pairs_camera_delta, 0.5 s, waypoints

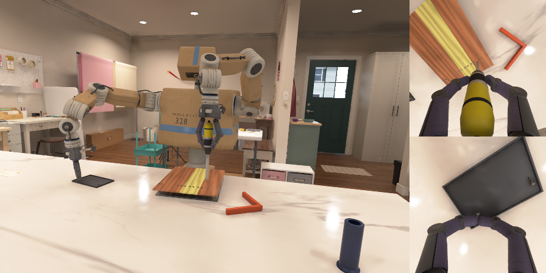R -540 185 1059, 6 98 21, 53 15 -83, 0, tips 0 -7 129, 0 7 129. L 13 29 902, -4 99 16, 77 13 -62, 25, tips 0 21 146, 0 -21 146. Base. Camera 378, 4 -99 -16

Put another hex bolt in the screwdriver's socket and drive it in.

R: position x=+0 y=+0 z=+0 grip=+1 thumb thumb_x=+0 thumb_y=+2 thumb_z=-1 index index_x=+0 index_y=-4 index_z=-2 | L: position x=+4 y=+11 z=+3 rotation rx=-0.4 ry=-0.4 rz=+0.0 grip=-15 thumb thumb_x=+0 thumb_y=-22 thumb_z=-9 index index_x=+0 index_y=+34 index_z=-17 | base forward=+0 left=-1 turn_left=+0.0
